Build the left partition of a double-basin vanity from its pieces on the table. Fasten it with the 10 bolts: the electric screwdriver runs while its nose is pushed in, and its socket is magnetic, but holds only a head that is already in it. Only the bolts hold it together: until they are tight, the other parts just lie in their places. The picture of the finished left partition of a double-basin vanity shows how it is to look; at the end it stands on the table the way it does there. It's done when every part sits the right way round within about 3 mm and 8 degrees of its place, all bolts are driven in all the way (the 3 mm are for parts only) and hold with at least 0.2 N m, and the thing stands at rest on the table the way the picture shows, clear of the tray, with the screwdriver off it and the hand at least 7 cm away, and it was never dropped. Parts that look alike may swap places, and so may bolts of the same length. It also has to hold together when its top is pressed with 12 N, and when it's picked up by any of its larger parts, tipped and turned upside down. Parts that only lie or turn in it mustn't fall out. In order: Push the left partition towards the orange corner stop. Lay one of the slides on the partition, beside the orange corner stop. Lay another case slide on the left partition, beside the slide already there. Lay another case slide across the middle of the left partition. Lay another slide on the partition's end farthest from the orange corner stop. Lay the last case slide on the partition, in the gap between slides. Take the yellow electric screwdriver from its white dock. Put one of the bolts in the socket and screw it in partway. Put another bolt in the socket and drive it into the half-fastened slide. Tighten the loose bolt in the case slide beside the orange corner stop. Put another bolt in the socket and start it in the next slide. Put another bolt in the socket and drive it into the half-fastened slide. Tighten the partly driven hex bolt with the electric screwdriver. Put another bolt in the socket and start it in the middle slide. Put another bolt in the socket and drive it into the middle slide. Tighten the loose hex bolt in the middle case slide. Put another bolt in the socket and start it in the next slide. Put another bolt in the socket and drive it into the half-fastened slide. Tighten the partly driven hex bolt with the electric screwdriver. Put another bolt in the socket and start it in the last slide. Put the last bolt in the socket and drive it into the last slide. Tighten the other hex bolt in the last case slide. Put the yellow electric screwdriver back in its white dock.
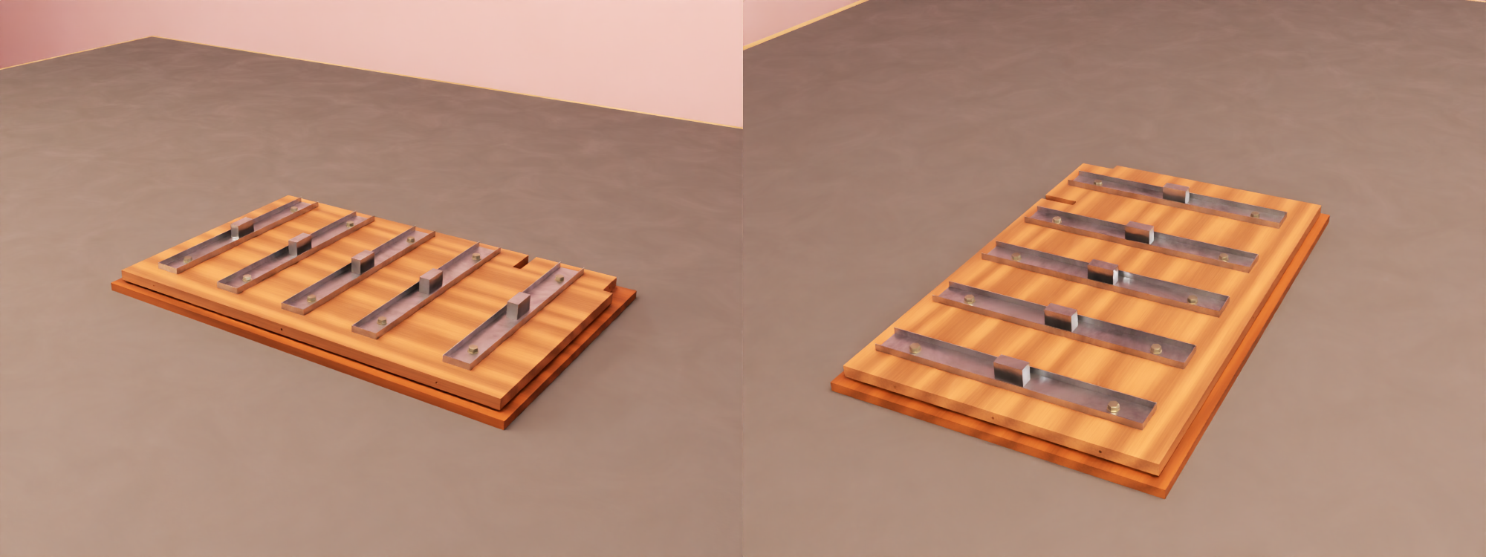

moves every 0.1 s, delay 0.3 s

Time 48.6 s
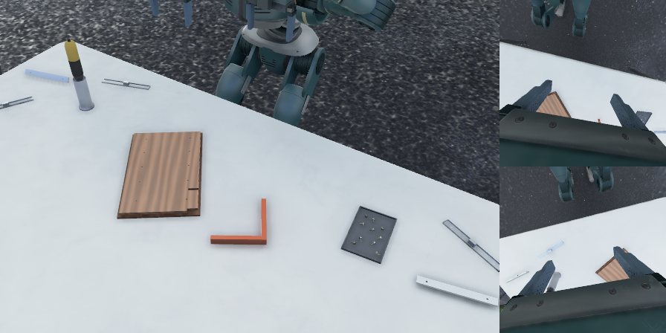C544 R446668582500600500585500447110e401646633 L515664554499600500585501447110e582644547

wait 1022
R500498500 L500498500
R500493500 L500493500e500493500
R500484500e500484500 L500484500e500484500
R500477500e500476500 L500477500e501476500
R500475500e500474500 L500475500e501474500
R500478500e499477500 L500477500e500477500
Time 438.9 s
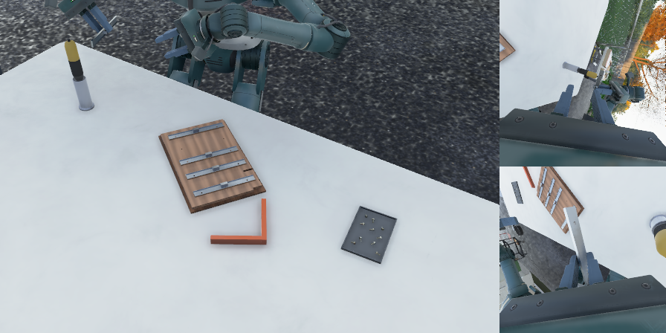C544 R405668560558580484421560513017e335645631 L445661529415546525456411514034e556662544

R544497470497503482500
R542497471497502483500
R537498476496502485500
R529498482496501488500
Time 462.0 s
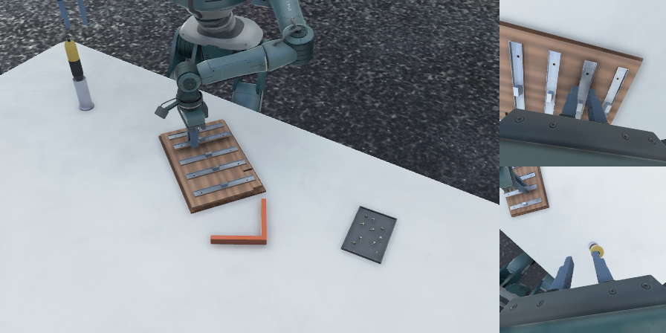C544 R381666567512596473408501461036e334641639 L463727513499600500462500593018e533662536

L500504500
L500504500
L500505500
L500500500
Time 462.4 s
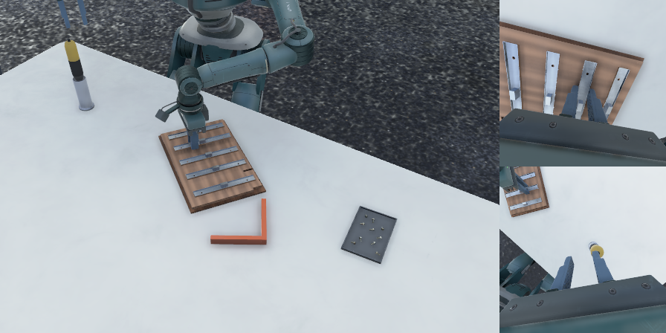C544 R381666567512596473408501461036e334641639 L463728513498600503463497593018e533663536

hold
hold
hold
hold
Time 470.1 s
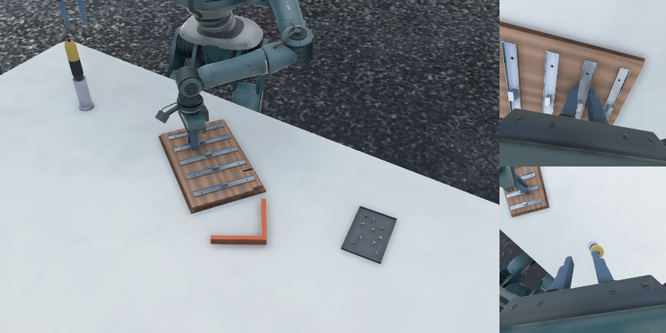C544 R381666567512596473408501461036e334641639 L463729513498600503463497593018e533664537

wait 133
R499500500501500500500 L500497499
R498500499502501501500 L500493499
R496501498504503501500 L502485500
R494501497507504502530 L506478502499499501500
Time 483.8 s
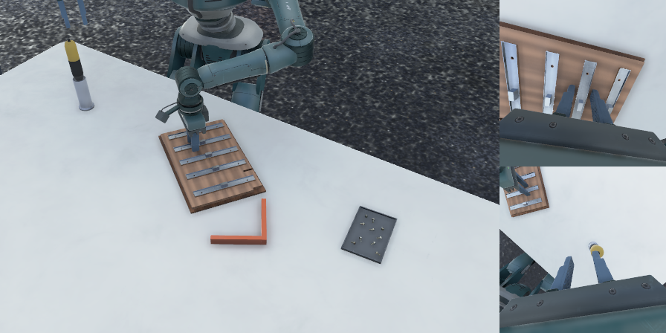C544 R381666567512596473408501461036e334641639 L463729513498600503463497593030e533664537

R492502497510505503500 L511472505498498502500
R491503497511506503500 L515468508498498503500
R490507497511507503500 L519466510498497504500
R490510498511506504500 L521466510497497504500
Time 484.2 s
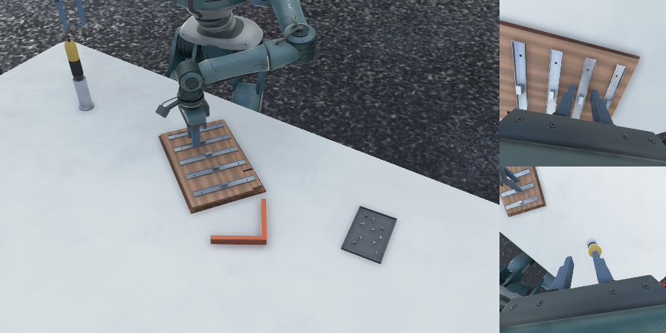C544 R379666566510597478407501465037e334641636 L464723513498600502462497593030e535661536

R492516498509505504500 L522467510497497504500
R494520498507504503500 L522467510497497504500
R496523499505503502500 L522467510497496504500
R498523500 L523466510497496504500
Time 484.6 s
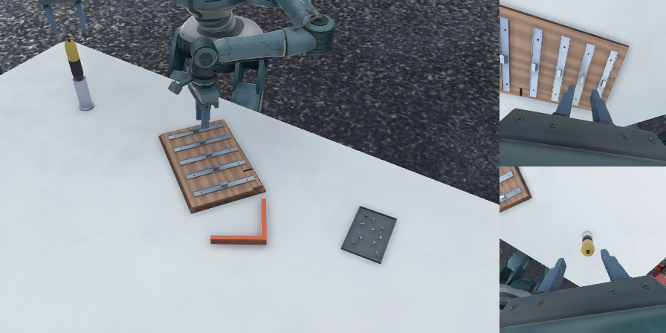C544 R375669565504600494404502473066e336640628 L471710516492600498459499591030e547655539

R500523500501501501500 L523466510498497504500
R500522500 L523465510498497504500
R500520500500500500500 L522466510498497504500
R499518500 L523466510497497504500
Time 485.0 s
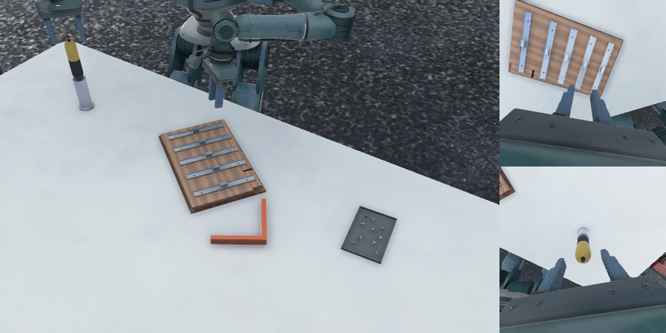C544 R373678565500600501403501477066e336642626 L481696521486599492454501589030e560650545

R500514500 L522466509497497505500
R500508500 L521466508498496505500
R500504500 L519469508498497504500
L516474507498498503500
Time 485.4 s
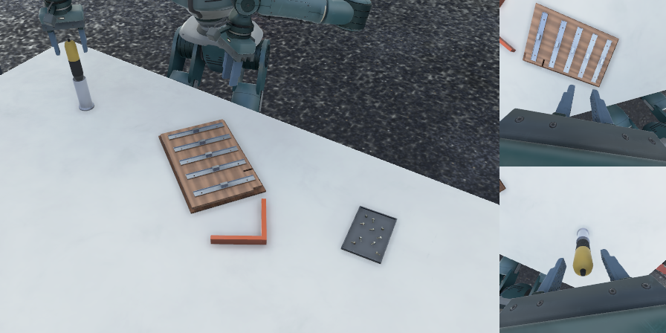C544 R373686565500600502402500478066e335645627 L490681525481597487450501587030e570646552

L512482505499499502500
L508489503500499501500
L504495501500499501500
hold
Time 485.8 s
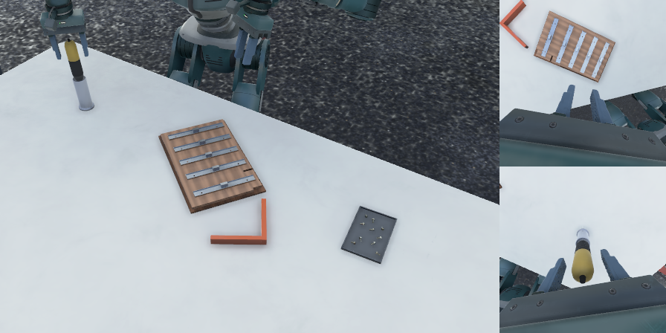C544 R373689565500600501402500478066e335646628 L498668529475595483446501584030e578643560

hold
L499500500
hold
hold
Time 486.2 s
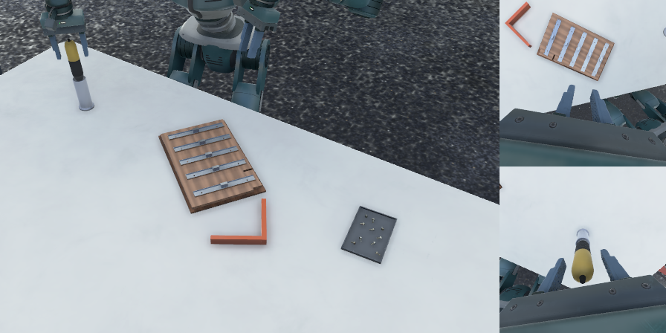C544 R373689565500600501402500478066e335646628 L501665529474595482445501584030e580643562

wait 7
R500500500500500500479
R500502500
R500505500
R500507500
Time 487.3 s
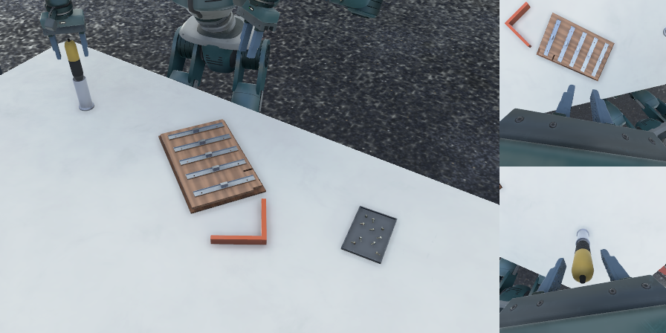C544 R373688565500600501402500478066e335646628 L500665529474595482445501584030e579643561

R500507500
R500507500
R500507500
R500508501
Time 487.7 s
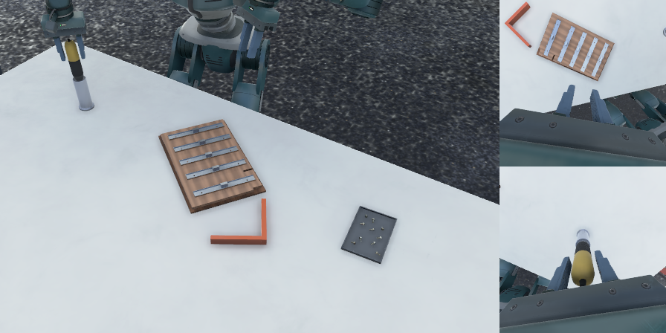C544 R373690565500600501402500478045e335647628 L500665529474595482445501584030e579643561

R500508501
R500506501
R500502500
hold
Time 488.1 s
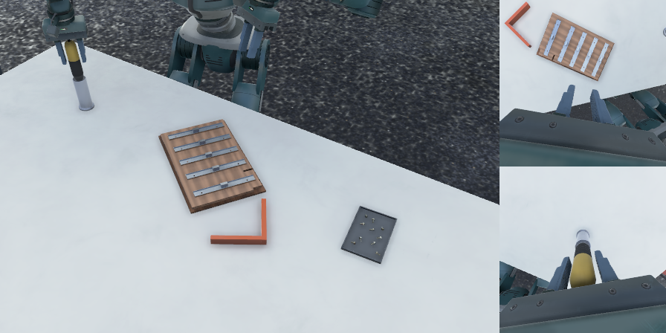C544 R373694565500600501402500478045e335648628 L500665529474595482445501584030e579643561

R500500500500500500460
R500500500500500500460
R500500500500500500460
R500500500500500500465
hold
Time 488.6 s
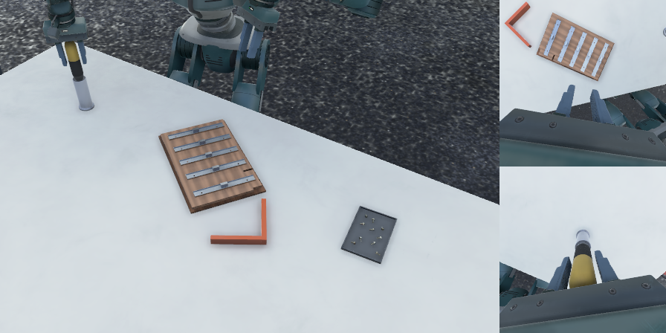C544 R373695565500600501402500478044e335648628 L500665529474595482445501584030e579643561

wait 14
R501497500
R501493500
R501484500
R500475500e501489498
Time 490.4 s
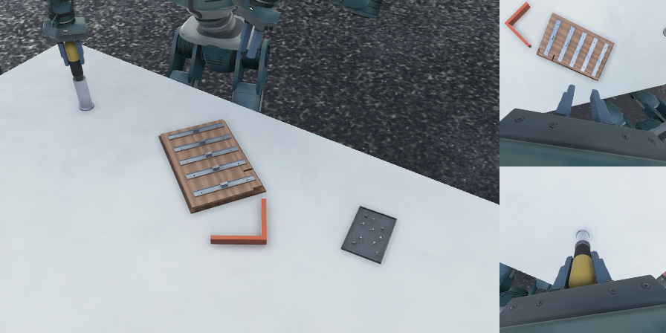C544 R373695565500600501402500478033e335648628 L500665529474595482445501584030e579643561

R500467500 Le501496501
R500463500e502486496
R499460499 Le501498501
R499461500e503490493
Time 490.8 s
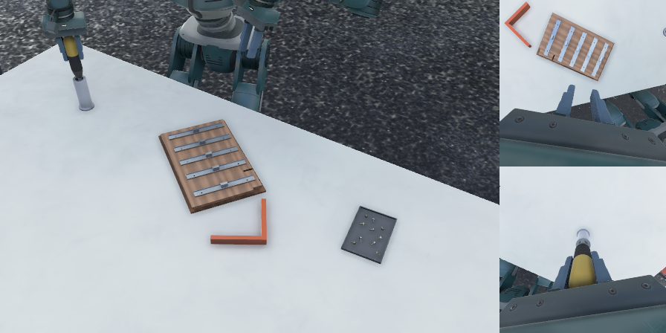C544 R373689565500600501403501478033e335646628 L500665529474595482445501584030e579643561

R499462499 Le501495502
R500472501e503487496
R500478499
R500486500e502486501
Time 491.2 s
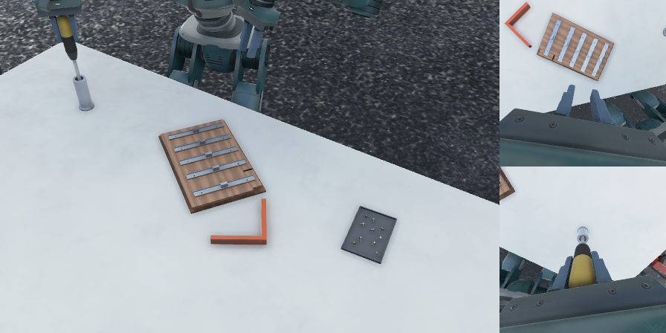C544 R373673565500600501402500478033e336639626 L500665529474595482445501584030e579642561

R500493500
hold
hold
hold
